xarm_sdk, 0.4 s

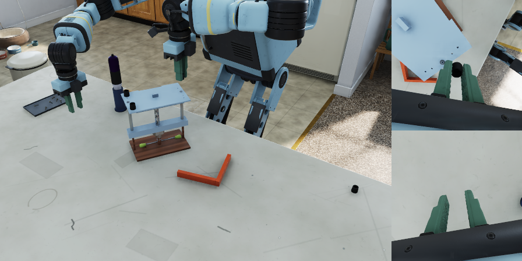R 601 -280 61, 0 0 -100, -100 -8 0, 27. L 414 76 232, -1 0 -100, -98 -20 1, 16. Base. Camera 1160 797 762, -61 -54 -58, -66 75 -1
right.set_servo_cartesian([600.9, -280.1, 61.0, 179.8, 0.2, -85.3])
right.set_gripper_position(207)
left.set_servo_cartesian([414.0, 76.4, 232.1, 179.6, 0.0, -78.5])
left.set_gripper_position(123)
base.move(0.0, 0.0, 0.0)

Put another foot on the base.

right.set_servo_cartesian([600.8, -279.9, 61.2, 179.8, 0.2, -85.3])
left.set_servo_cartesian([419.9, 56.7, 228.2, 179.9, -0.5, -78.4])
left.set_gripper_position(1)
base.move(0.0, 0.2, 0.0)
